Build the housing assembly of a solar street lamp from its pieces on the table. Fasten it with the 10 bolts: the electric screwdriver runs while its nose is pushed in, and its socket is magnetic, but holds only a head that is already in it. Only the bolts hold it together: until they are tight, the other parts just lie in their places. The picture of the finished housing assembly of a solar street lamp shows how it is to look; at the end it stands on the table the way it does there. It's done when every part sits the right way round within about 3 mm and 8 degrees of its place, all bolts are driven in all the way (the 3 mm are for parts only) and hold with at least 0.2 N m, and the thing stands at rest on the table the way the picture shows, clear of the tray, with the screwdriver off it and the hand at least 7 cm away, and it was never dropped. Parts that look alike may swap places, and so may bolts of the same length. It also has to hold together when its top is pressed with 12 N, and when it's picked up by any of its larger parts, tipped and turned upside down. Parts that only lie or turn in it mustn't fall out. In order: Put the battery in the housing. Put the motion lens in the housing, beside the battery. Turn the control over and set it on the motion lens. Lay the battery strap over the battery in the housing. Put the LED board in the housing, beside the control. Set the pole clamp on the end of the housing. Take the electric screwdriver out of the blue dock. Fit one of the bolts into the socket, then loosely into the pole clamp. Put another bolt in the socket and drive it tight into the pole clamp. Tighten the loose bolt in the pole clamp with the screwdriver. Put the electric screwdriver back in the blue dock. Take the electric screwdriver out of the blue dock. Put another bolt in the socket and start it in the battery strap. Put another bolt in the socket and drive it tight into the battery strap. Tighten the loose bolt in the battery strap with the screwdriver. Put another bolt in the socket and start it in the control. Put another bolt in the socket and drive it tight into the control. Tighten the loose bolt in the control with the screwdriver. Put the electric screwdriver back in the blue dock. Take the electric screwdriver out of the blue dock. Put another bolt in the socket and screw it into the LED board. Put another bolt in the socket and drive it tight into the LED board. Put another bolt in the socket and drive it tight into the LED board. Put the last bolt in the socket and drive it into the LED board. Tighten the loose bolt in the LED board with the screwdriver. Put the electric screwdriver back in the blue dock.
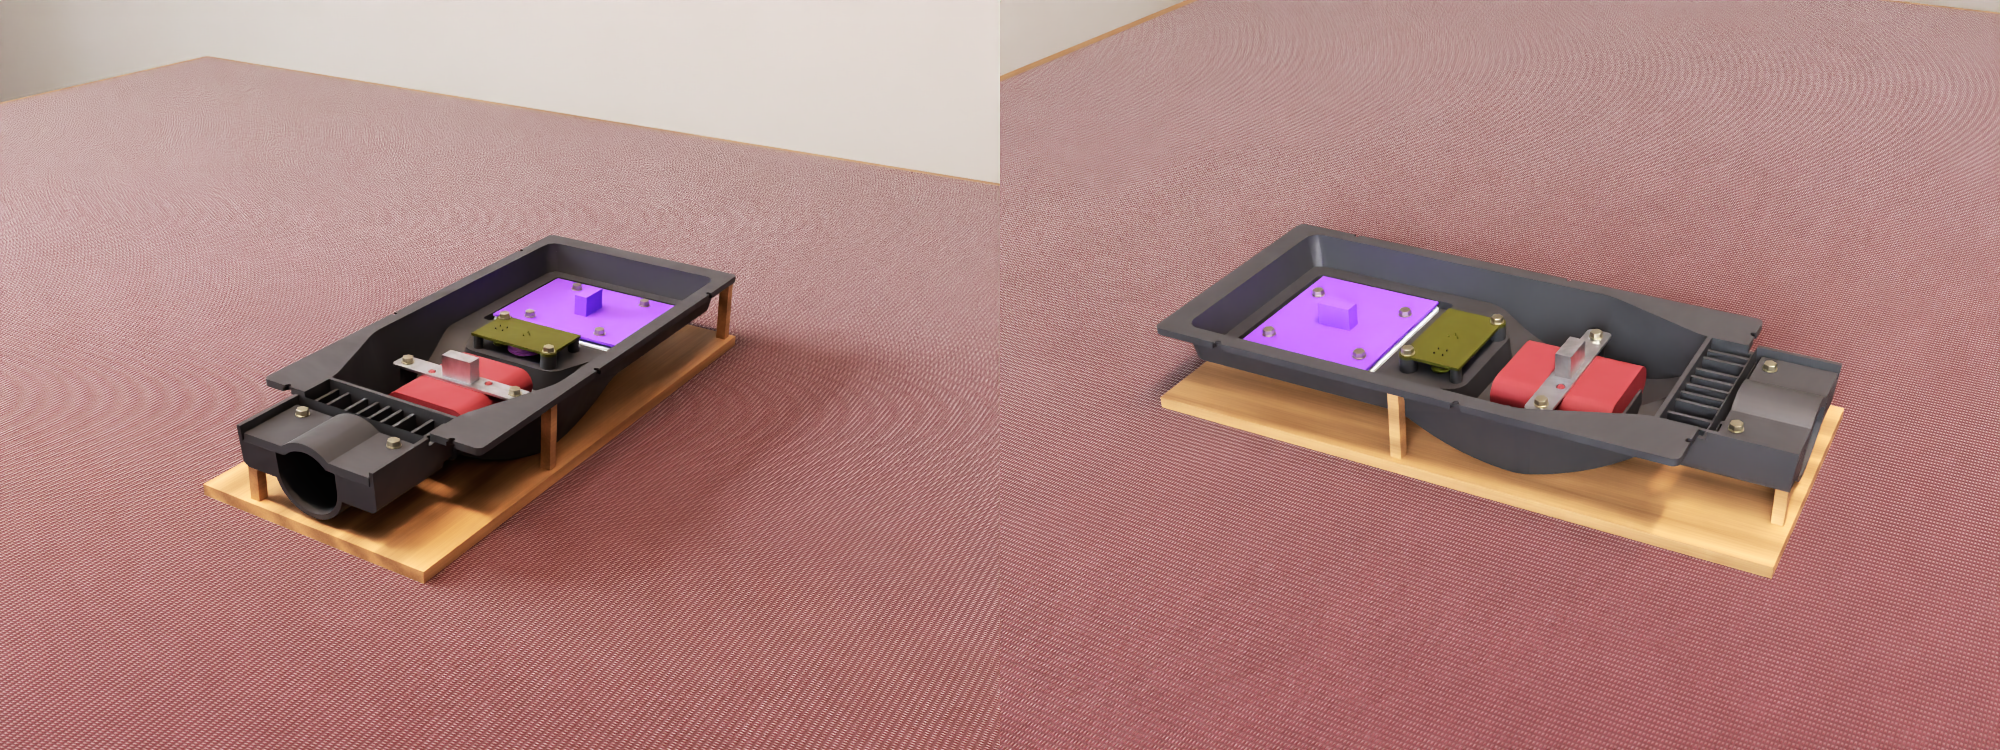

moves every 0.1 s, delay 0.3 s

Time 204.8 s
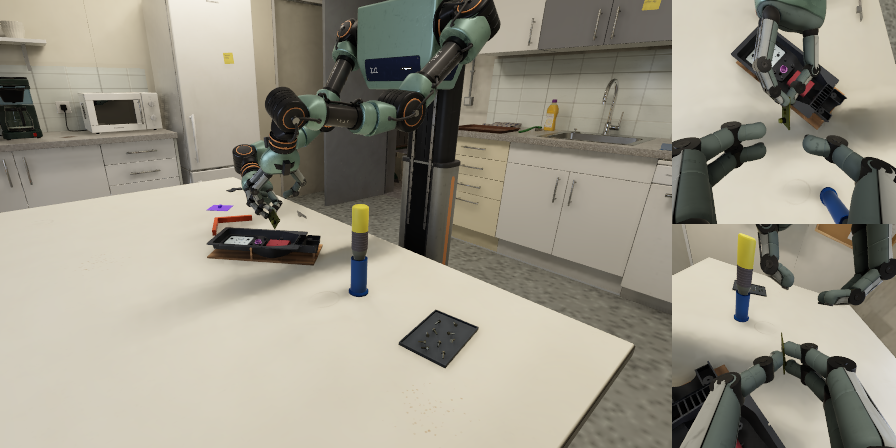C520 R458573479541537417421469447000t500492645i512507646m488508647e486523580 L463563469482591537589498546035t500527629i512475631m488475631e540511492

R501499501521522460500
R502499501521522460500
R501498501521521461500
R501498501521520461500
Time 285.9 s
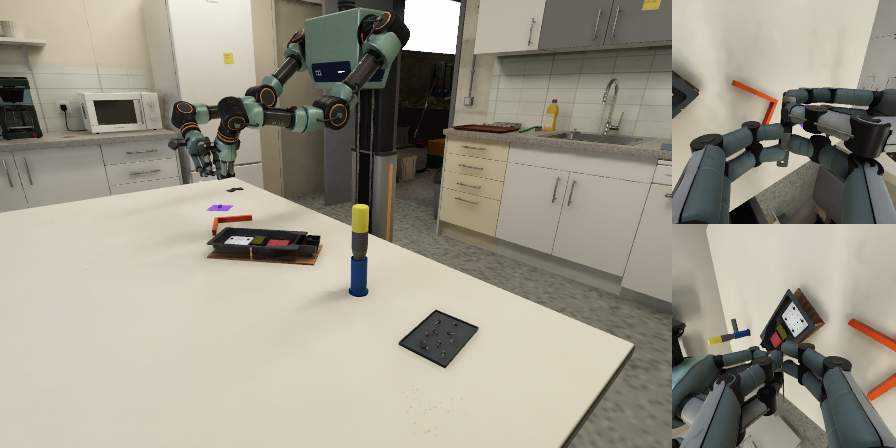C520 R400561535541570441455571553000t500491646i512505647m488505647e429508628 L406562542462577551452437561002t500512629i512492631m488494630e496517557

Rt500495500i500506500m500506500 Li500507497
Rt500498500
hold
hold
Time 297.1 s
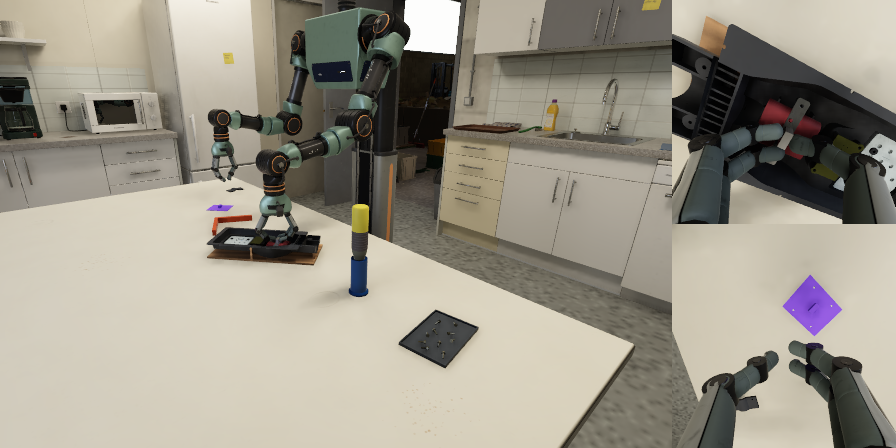C520 R388587625500600494423496436011t500485646i512513647m488513647e448535675 L456607501500600501403500475005t500514629i512490630m488493630e514526553

hold
L501496500
L501492500
L501487500
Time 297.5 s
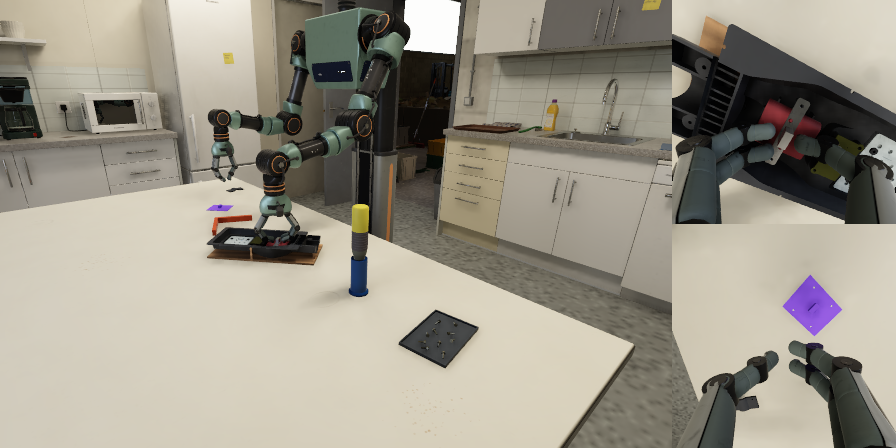C520 R388587625500600494423496436011t500485646i512513647m488513647e448535675 L456607501500600501403500475018t500518629i512484630m488483630e514526553

L500482500
L500477500
L500474500
L500477500
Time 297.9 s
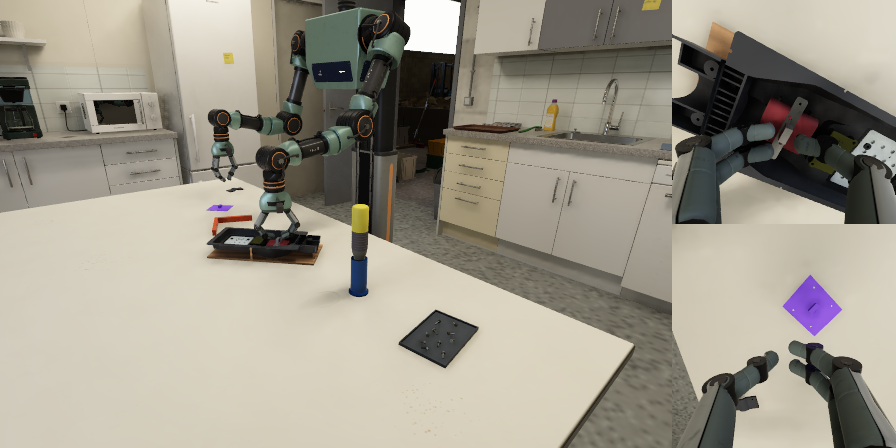C520 R388587625500600494423496436011t500485646i512513647m488513647e448535675 L456603501499600500403500475018t500518629i512483630m488483630e515527554

L501483501
L501490501
hold
hold
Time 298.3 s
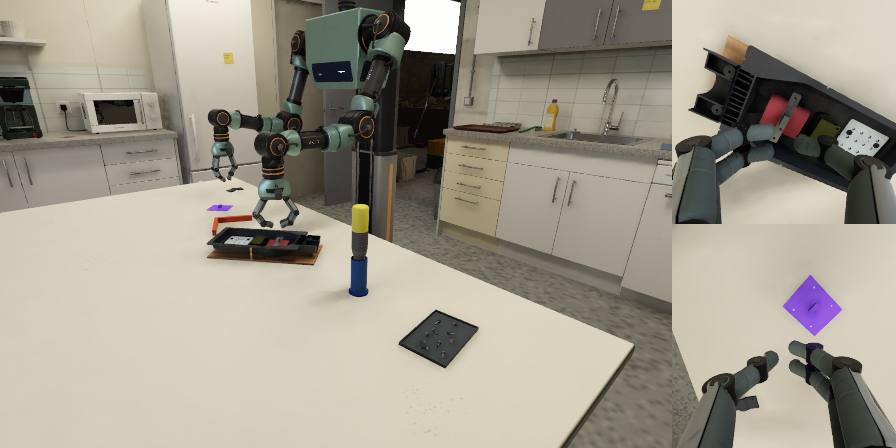C520 R388587625500600494423496436011t500485646i512513647m488513647e448535675 L455595501499600500403499475018t500518629i512483630m488483630e516527554

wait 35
Rt500497501i500504501m500504501
Rt500481505i500519504m500520504
Rt500463505i500541504m500539504
Rt500449499i500545501m500548501
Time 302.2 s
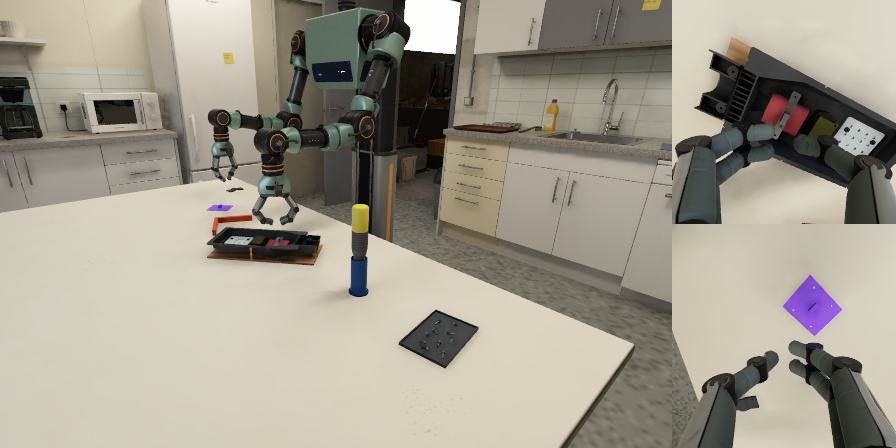C520 R388587625500600494423496436011t500485646i512513647m488513647e448535675 L456593501499600501403500475018t500518629i512483630m488483630e516528554

Rt500457495i500542495m500541496
Rt500475494m500526494
Rt500489496m500513496
Ri500505498
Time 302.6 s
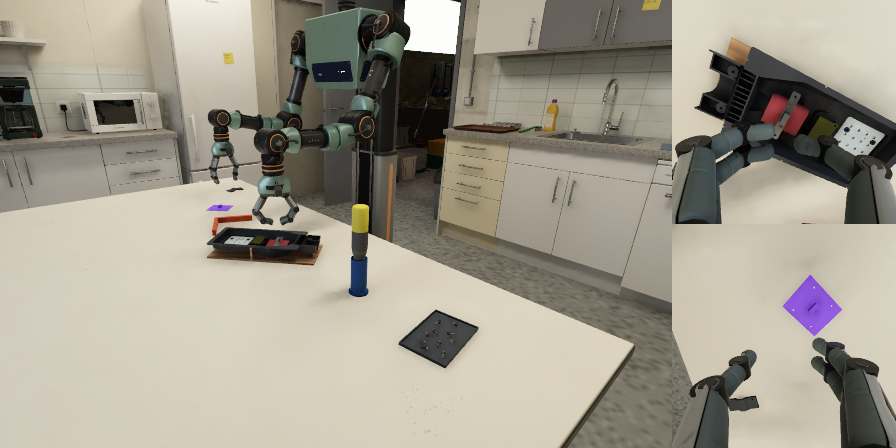C520 R388587625500600494423496436080t500451651i512548652m488548652e448535675 L456593501499600501403500475018t500518629i512483630m488483630e516528554

hold
hold
hold
hold
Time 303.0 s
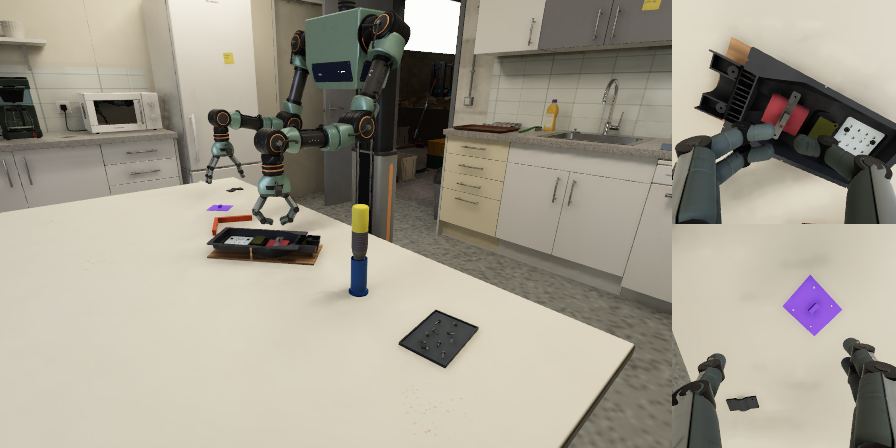C520 R388587625500600494423496436126t500425645i512573647m488574647e448535675 L456593501499600501403500475018t500518629i512483630m488483630e516528554

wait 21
Rt500502501i500499500m500499500
R500500498500503500500t500511500i500490500m500491500
R499503495500507500500t500513500i500488500m500488500
R498505491500512500500t500511500i500488500m500489500
R498507488500515500500t500508500i500489500m500489500
